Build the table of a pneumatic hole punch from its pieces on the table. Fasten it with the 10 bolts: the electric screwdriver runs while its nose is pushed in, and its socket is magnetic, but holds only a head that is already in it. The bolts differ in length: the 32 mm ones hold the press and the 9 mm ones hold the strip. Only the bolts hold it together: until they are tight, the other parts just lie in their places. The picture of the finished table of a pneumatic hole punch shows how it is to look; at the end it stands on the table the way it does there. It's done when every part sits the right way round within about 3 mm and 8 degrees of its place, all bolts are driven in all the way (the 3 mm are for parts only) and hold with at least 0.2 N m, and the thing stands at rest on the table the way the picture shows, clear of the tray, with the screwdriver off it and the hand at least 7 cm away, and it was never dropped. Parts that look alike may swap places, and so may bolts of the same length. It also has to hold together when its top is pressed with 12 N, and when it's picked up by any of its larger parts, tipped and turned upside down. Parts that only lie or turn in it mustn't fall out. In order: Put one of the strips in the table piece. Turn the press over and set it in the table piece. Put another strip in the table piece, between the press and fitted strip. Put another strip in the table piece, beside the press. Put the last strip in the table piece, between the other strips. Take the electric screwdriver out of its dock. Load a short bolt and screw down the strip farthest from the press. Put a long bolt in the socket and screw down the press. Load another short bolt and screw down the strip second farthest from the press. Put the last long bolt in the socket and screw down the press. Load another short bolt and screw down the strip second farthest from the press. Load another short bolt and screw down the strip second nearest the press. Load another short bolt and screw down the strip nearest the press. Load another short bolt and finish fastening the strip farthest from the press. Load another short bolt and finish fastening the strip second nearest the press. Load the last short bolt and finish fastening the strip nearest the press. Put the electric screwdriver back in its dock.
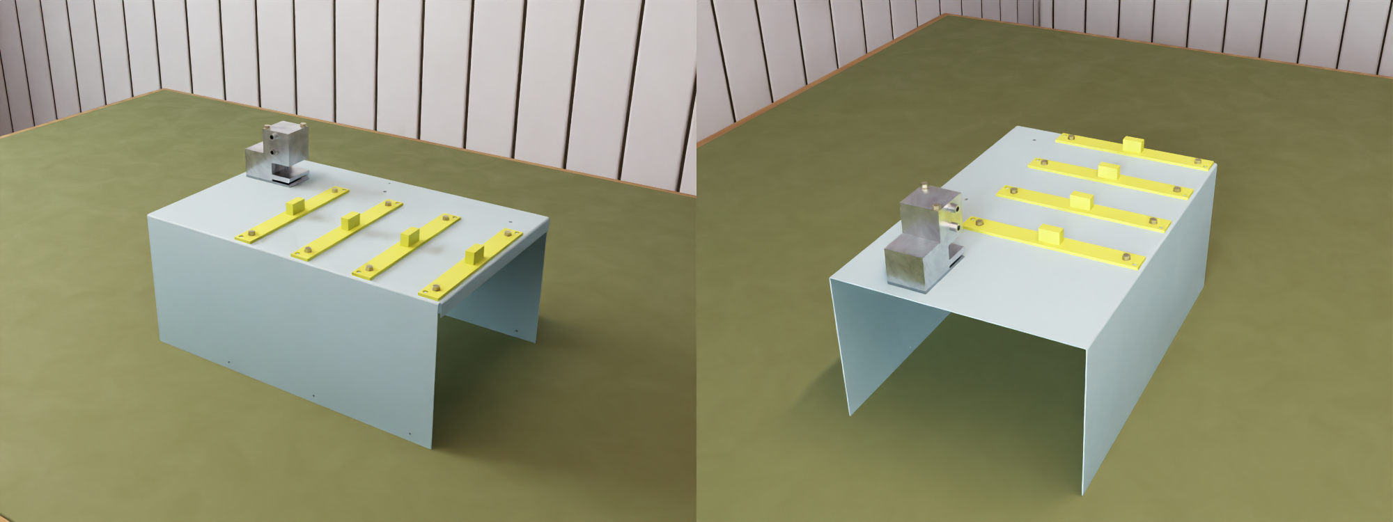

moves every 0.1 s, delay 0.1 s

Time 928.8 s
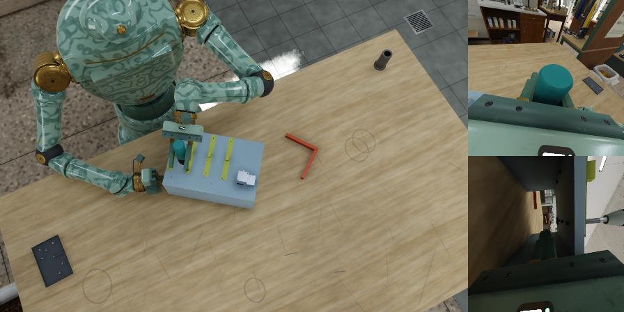C572 R454820338600501510499401514000e334825363 L458767331487534407401500514033e520785411

hold
hold
hold
hold
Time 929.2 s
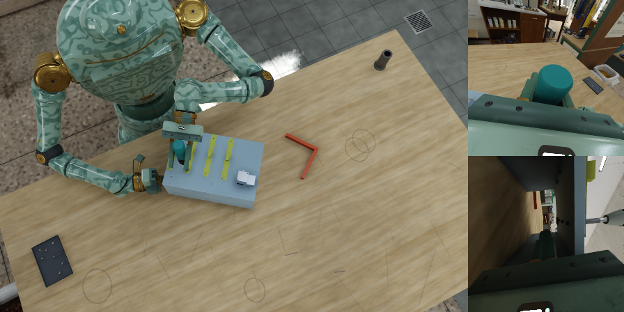C572 R454820338600501510499401514000e334825363 L458767331487534407401500514033e520785411

hold
hold
hold
hold
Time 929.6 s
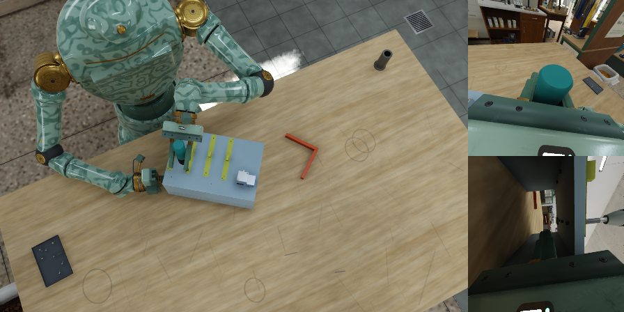C572 R454820338600501510499401514000e334825363 L458767331487534407401500514033e520785411

hold
hold
hold
hold
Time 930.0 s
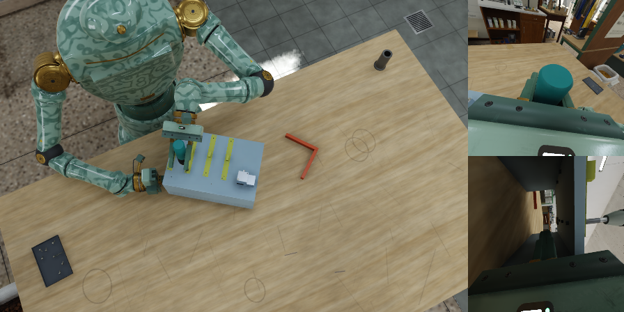C572 R454820338600501510499401514000e334825363 L458767331487534407401500514033e520786411

hold
hold
hold
hold
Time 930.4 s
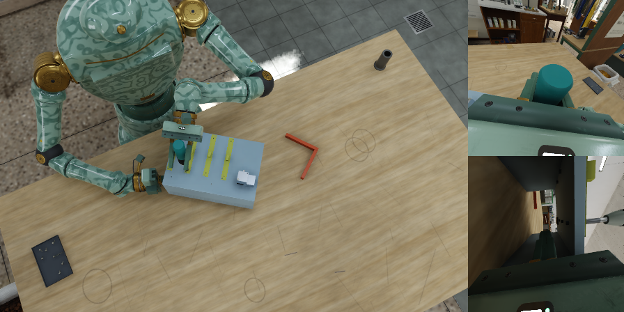C572 R454820338600501510499401514000e334825363 L458767331487534407401500514033e520786411

hold
hold
hold
hold
